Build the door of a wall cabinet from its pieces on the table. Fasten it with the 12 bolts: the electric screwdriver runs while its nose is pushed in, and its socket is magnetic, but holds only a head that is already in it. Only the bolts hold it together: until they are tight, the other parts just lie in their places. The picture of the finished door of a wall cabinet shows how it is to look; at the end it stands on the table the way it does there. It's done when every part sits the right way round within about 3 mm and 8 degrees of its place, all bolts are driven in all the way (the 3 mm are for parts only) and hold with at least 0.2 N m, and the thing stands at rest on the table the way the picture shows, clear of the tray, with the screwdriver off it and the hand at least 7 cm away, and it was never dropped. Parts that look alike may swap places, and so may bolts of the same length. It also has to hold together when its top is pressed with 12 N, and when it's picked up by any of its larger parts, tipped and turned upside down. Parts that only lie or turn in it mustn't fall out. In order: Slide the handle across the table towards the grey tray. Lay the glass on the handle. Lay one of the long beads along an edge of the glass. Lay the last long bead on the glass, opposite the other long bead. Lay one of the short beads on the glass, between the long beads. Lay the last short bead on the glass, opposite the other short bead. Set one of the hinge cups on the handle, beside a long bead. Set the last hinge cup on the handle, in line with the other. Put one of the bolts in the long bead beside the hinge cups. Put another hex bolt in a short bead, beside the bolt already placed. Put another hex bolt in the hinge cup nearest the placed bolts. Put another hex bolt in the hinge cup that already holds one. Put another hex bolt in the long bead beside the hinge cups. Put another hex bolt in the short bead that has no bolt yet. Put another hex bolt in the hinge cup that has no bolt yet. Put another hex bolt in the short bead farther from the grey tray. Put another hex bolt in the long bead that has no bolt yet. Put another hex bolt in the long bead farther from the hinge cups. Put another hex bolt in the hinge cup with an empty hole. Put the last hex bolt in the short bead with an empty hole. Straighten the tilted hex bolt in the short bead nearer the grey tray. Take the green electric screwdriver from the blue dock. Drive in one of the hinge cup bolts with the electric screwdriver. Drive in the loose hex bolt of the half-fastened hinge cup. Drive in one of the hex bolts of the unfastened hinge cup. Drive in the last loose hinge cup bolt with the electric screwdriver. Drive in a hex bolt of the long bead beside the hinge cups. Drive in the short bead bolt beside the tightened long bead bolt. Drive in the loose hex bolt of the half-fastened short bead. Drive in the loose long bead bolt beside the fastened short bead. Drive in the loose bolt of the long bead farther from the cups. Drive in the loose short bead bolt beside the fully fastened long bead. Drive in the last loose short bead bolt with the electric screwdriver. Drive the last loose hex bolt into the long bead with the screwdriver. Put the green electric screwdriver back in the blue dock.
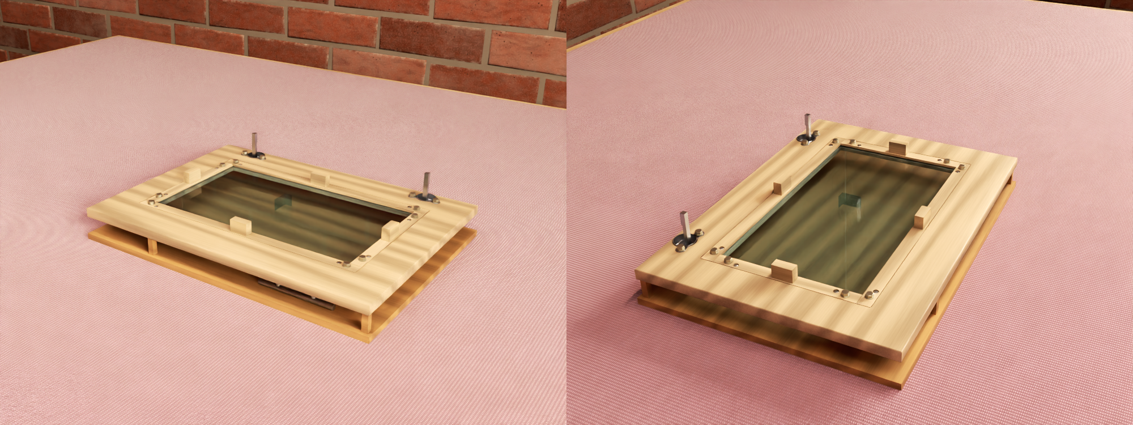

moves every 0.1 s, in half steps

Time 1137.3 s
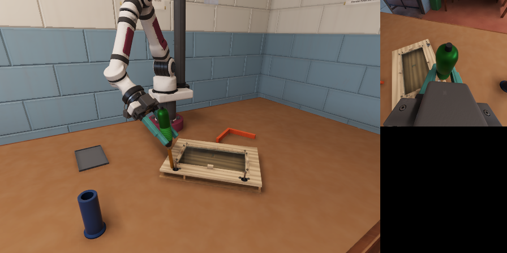C524 R486570380567564462439517423032

R492504488507502495500
R494506490505502495500
R492506490506502493500
R492506488508500493500
R494506489507500495500
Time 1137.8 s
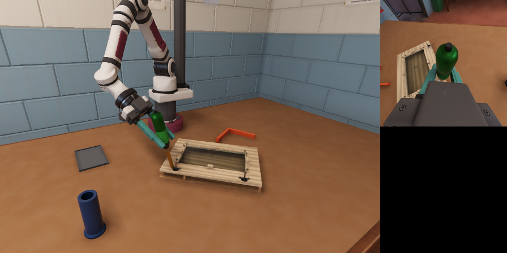C524 R484571378571562467441528424032

R494506489505502495500
R494504489505502495500
R494506490505502495500
R496506491505502497500
R497506493503500497500
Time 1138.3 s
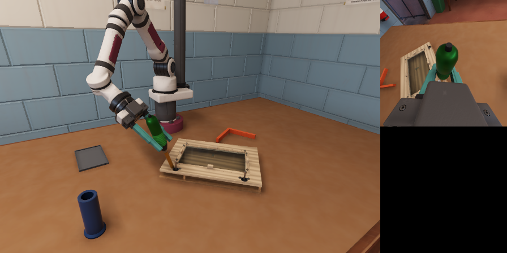C524 R483572376574561471442537427032

R497506495500500498500
R499504496500502498500
hold
hold
hold
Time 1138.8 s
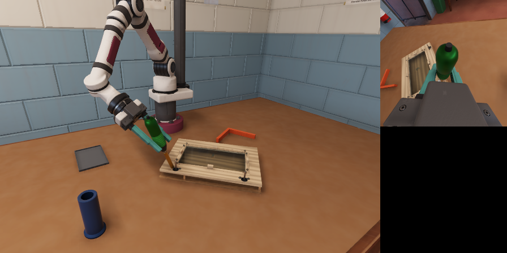C524 R482572375575560472442539428032

R502502498
R500500498
hold
R502500498
R502498498
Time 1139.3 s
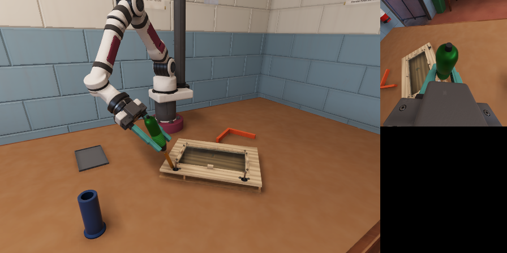C524 R482572375575560472442539428032

R501496496
R499494496
R498492498
hold
hold
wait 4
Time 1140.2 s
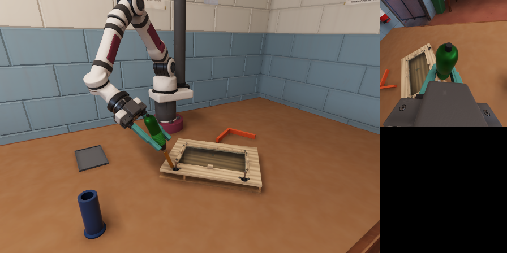C524 R482571375575560471442538428032

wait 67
R500496500500498500500
R502484502498494500500
R505476507496488501500
R511478515491478502500
R520484523487468501500
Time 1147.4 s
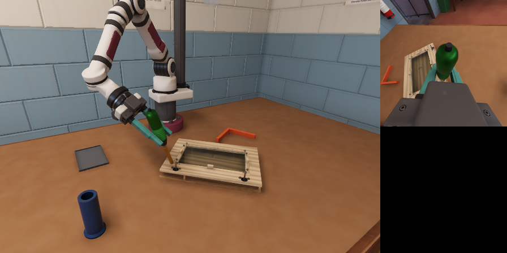C524 R483567376576560475447536423032

R525486528485460501500
R526488530483456502500
R525488528483458502500
R521492525487462501500
R514496519492472500500
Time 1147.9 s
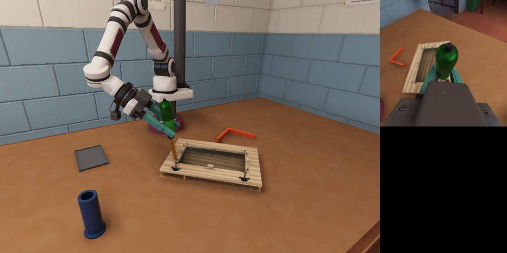C524 R490564383580560497481522404032

R510500512494482499500
R505508507496490499500
R502512502
hold
hold
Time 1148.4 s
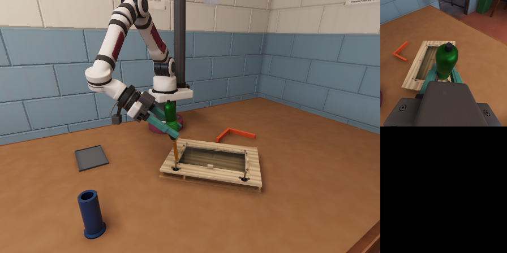C524 R491566385580559503489519402032

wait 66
R500500500
R498504502
R498508502
R497510503
R499510504
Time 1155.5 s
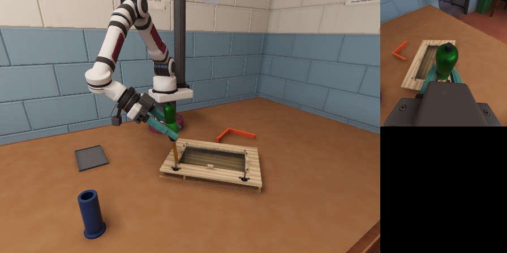C524 R491567386580560503489519402032

R500508502
R500506502
R500504502
hold
R500502500
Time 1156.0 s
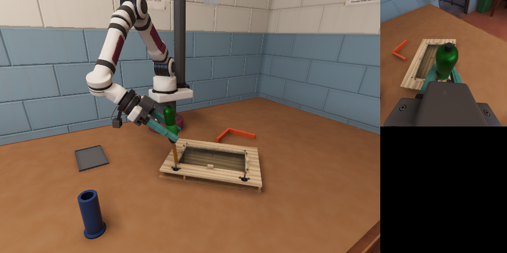C524 R491569386580560503489519402032

R500502500
R500502500
R498502500
R500504502
hold
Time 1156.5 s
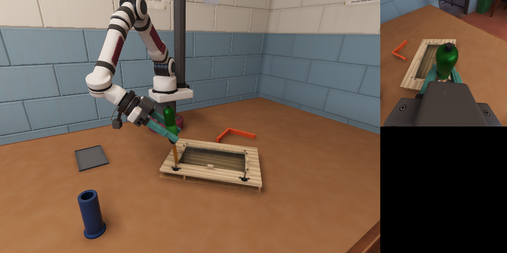C524 R491570386581559503489519402032

R500504502
hold
hold
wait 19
R500502500
R500500500
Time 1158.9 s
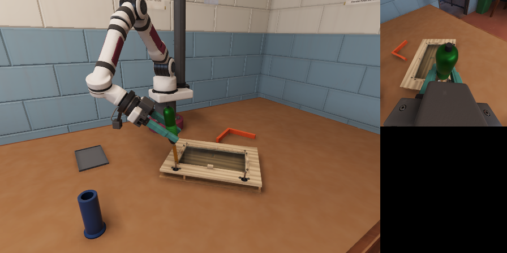C524 R491570386581559503489519402032

R500498502499500504500
R503498507495500505500
R504500509492500507500
R504500511492500507500
R504500511492498507500
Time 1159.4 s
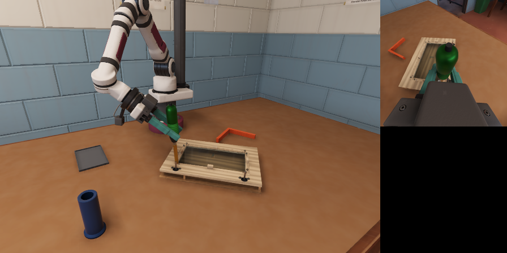C524 R492569388579562499488513402032

R504498511492498507500
R504498511493500505500
R502500511493500505500
R502500511493498505500
R504500509493498505500
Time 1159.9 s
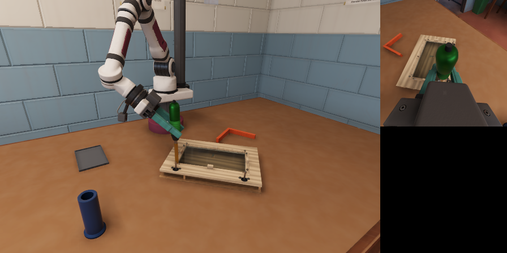C524 R493569391576564493488504401032

R504500509494500507500
R502498511493500505500
R500498508
hold
R500500500502498502500
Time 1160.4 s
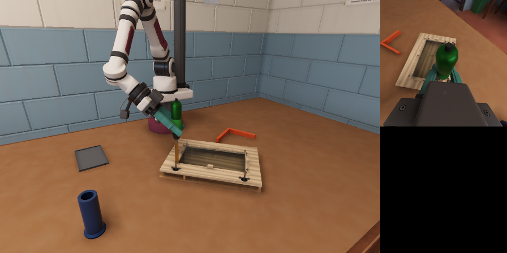C524 R494569392575566491488500401032

hold
hold
R498502500
hold
hold
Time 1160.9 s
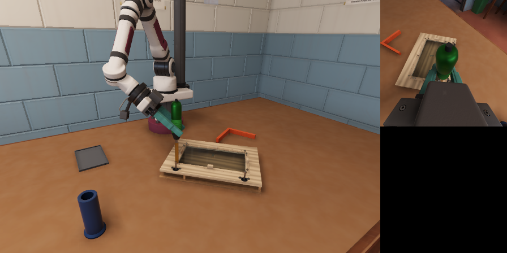C524 R494569392575566491489500401032

hold
hold
hold
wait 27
R498502500
R498504500
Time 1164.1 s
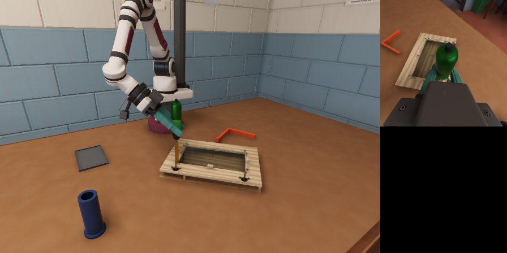C524 R494569392575566491489500401032

R498506500
hold
R498504498
R498506498
hold
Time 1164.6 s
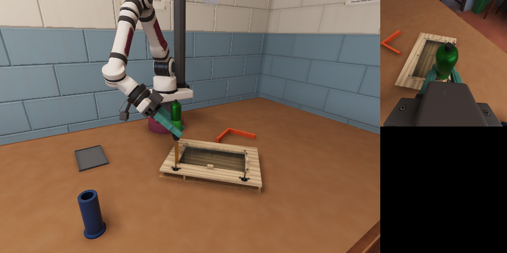C524 R493569392575565492489500401032

hold
hold
hold
hold
hold
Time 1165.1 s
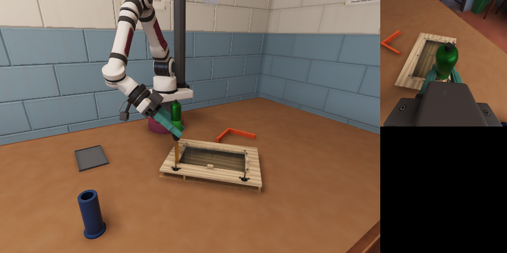C524 R493570392575565492489500401032

hold
hold
hold
hold
hold
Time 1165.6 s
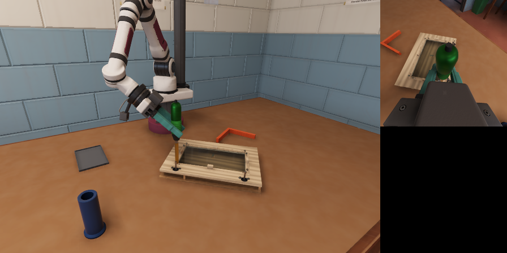C524 R494570392575565492489500401032

hold
hold
hold
hold
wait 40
R498506500
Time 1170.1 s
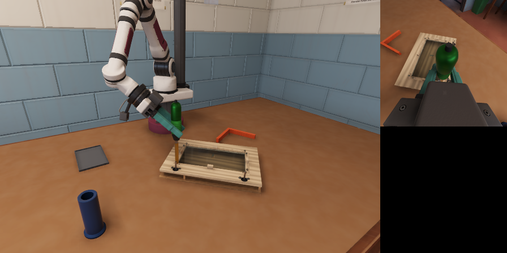C524 R493570392575565492489500401032

R496508499
hold
hold
hold
hold
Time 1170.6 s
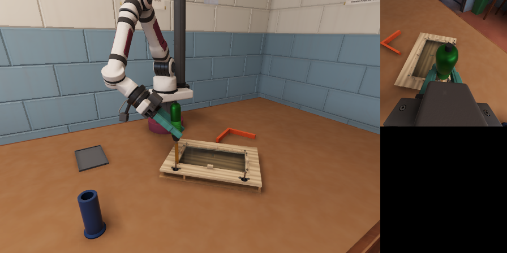C524 R493570392576565492489500401032

R498506498
hold
hold
R498506500
hold
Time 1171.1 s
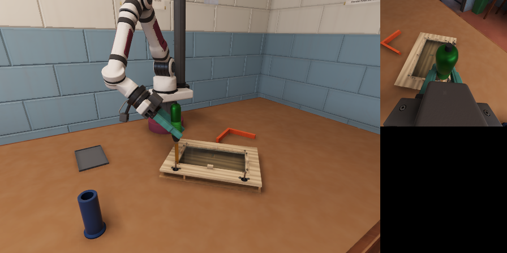C524 R493571392575565492489501401032

hold
hold
hold
hold
R498504502
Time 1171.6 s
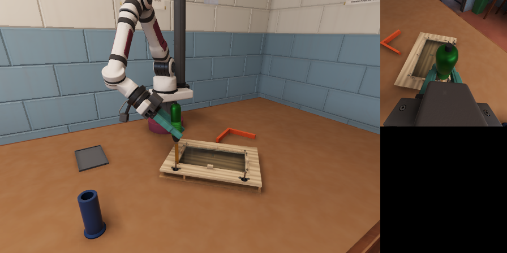C524 R493571392575565492489501401032

hold
hold
hold
hold
hold
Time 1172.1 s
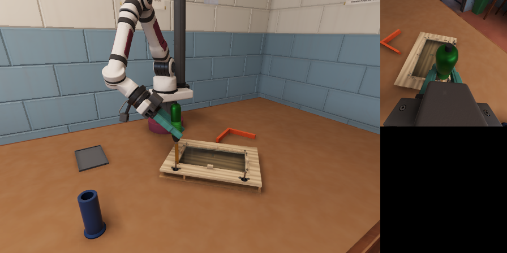C524 R493571392575565491489500401032

hold
hold
hold
hold
hold
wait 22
